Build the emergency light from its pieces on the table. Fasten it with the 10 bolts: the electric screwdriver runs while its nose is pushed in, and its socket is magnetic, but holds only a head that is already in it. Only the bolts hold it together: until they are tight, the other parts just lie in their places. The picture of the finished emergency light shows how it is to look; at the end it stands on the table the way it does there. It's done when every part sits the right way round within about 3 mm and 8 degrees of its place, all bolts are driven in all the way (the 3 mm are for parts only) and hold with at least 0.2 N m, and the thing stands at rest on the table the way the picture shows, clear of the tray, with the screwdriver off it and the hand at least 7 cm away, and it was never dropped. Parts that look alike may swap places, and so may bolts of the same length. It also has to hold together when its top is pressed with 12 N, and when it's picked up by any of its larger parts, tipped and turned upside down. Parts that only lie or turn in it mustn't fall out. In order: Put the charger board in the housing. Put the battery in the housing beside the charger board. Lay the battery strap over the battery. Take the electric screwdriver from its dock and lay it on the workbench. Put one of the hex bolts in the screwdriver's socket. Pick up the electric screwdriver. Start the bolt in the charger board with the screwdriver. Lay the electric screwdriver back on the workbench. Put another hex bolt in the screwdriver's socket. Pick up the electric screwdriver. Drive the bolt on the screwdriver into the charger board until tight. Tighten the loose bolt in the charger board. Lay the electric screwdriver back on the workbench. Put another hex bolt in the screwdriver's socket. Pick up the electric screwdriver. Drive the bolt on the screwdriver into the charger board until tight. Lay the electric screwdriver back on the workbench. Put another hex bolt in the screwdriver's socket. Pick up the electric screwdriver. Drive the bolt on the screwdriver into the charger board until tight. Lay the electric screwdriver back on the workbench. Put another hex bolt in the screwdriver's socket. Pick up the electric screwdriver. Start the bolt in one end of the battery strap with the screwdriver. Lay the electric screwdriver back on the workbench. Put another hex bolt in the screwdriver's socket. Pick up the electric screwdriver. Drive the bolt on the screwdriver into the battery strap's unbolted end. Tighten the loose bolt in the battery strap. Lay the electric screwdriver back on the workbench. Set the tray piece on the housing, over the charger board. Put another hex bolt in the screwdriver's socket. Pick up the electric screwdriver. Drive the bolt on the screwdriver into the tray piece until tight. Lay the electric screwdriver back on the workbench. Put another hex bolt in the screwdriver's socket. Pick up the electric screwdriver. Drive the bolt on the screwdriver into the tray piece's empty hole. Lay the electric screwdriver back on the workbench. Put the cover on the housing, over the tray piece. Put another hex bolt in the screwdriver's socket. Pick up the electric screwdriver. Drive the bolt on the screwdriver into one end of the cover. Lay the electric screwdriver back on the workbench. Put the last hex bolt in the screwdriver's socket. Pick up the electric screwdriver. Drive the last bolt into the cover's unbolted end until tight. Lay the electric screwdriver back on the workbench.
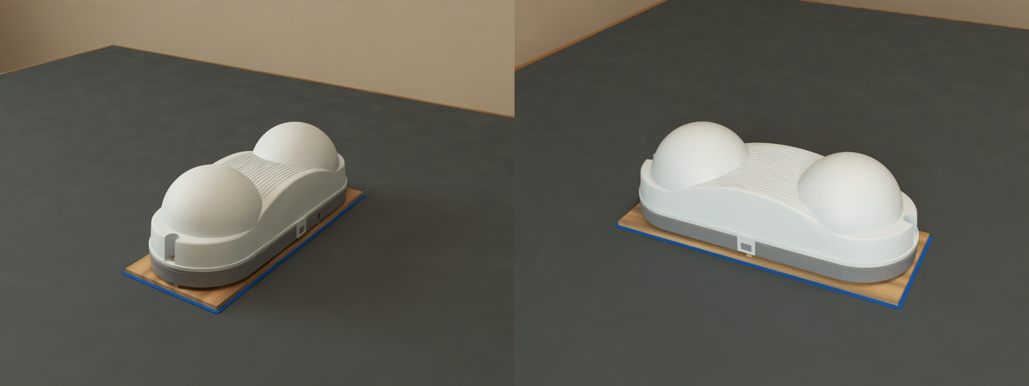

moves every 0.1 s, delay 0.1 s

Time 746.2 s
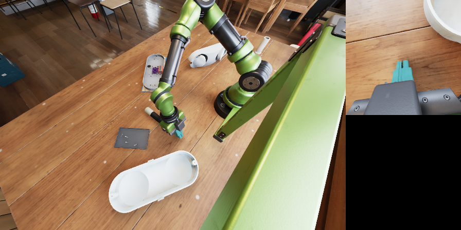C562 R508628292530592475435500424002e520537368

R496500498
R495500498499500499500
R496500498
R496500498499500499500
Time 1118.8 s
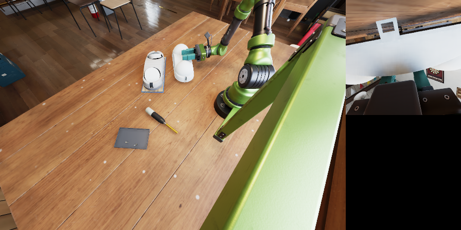C562 R514611413401511492508500400038e577531395

R526496502e504497498
R528497502e498499499
R527497501e500500500
R524498501e503501500
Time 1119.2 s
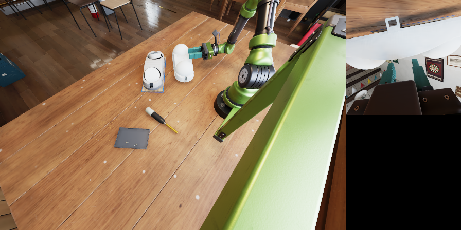C562 R525609414401511492508500400038e579529394

R518498502
R512498502e502501501
hold
hold
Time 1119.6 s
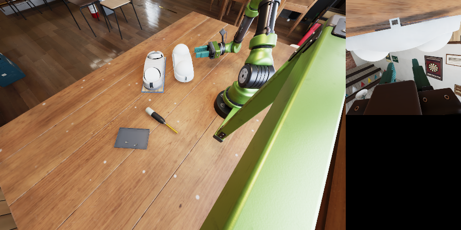C562 R534608415401511492508500400038e581529394

hold
hold
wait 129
R499497500500500497500
R497493500501500494500
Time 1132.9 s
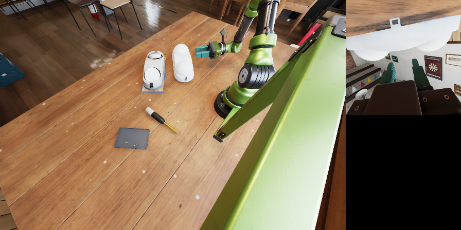C562 R534608415401511492508500400038e580529394

R493488500501500487500
R489483500502499480500
R486482498502499475500
R484484497502500471500
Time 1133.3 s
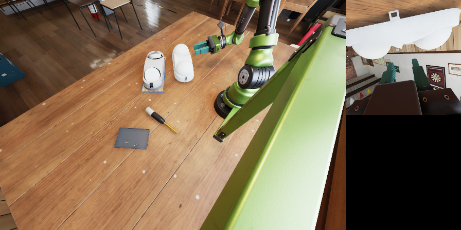C562 R531603415405530492509501400038e572518383

R484487498503500468500
R485490499503500467500
R486495499503501467500
R487499499503501468500
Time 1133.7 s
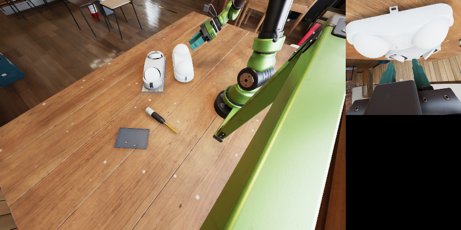C562 R524597413429570493510500400038e565505359

R488503500503501468500
R488507500502501468500
R489510500502501471500
R491512500503500475500
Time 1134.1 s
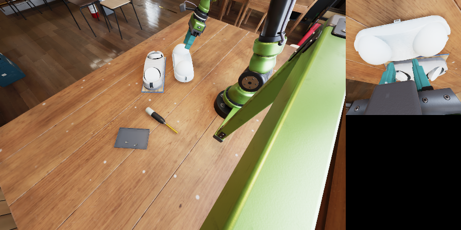C562 R518598413471596497509500400038e559505352

R494511500502500482500
R496508500501501489500
R498505500501500494500
hold
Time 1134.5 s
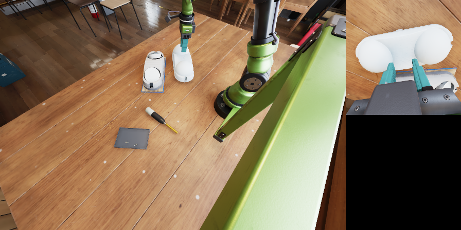C562 R514602413499600500508500400038e548508353

hold
hold
hold
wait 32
R500503500
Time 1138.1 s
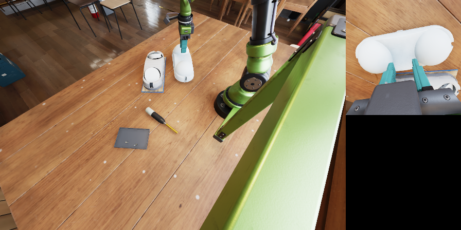C562 R514603413501600500509500400038e547509353

R501508500
R501514500499501500500
R501519500
R501520500
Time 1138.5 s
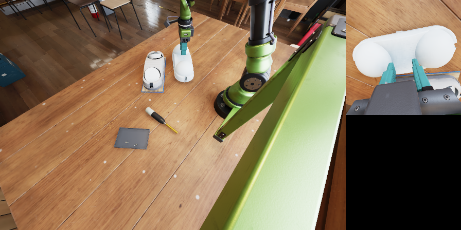C562 R515607413501600500508500400038e546510354

R502518501
R501513501
R500509499500500501514
R500505499
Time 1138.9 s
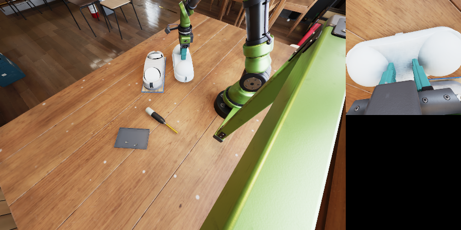C562 R515614413501600500508499400038e543512357

hold
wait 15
R500499500500500500513
hold
hold
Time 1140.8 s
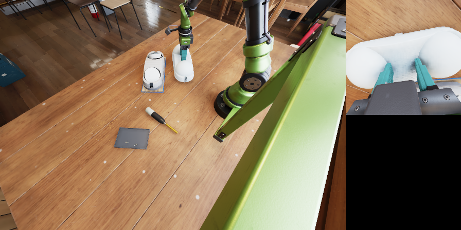C562 R515615413500600500508500400049e543512357

hold
hold
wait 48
R500496500
R500492500
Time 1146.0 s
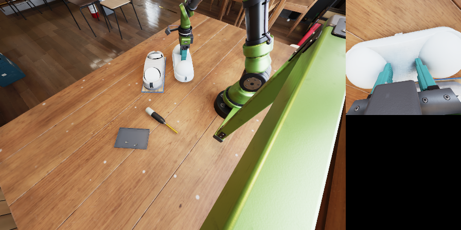C562 R515615413500600500508500400051e543512357

R500487500
R500481500500499500500
R498476499500496500500
R496474498500492500500
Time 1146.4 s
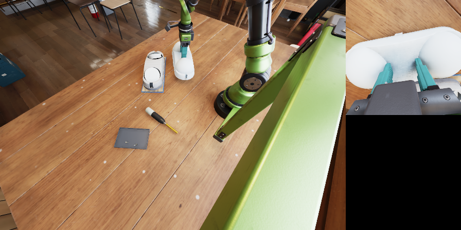C562 R515610413500600500509500400051e545510355

R493474498500486500500
R490475497500481499500
R488476497500479500500
R486479497499477500500
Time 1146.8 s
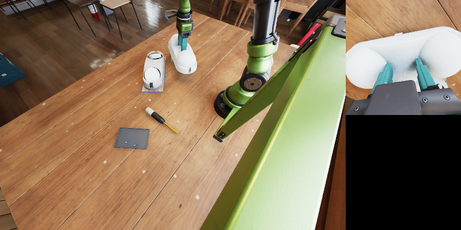C562 R512598412501600500529500404051e549508352

R486482497499477500500
R487484497500477500500
R488485497500476500500
R487486496500476500500
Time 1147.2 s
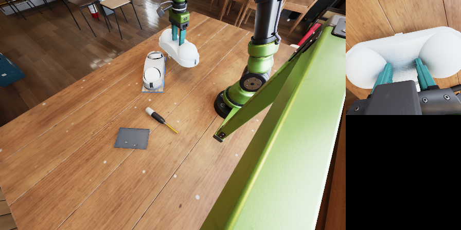C562 R506590411501600500561499421051e550507352

R487487496500476500500
R487488497500477500500
R487490497499477500500
R487491496499476500500
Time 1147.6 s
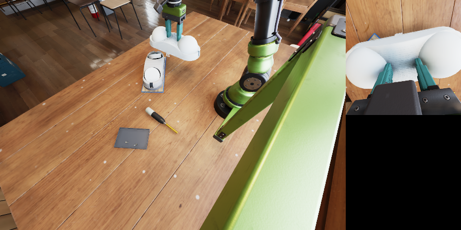C562 R500584409501600500586499448051e549508352

R487492495500476500500
R486494495500476500500
R486495496500477500500
R486496497500477501500
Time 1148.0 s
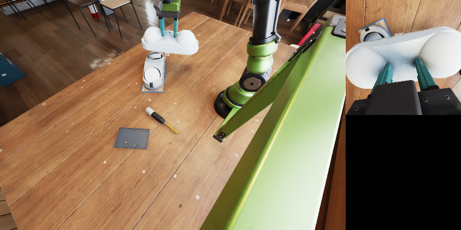C562 R494581407502600500599498484051e547509353

R487497496500476500500
R487498496500476500500
R486499496499477500500
R488500496499477500500
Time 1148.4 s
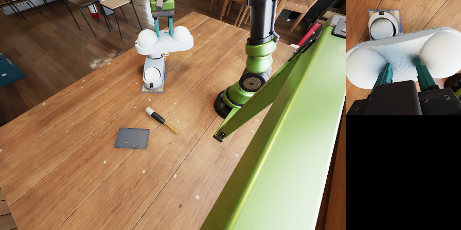C562 R488580405501600500598499521051e545510354

R487501496500476500500
R486502496500476500500
R487503496500477500500
R487504496500477501500
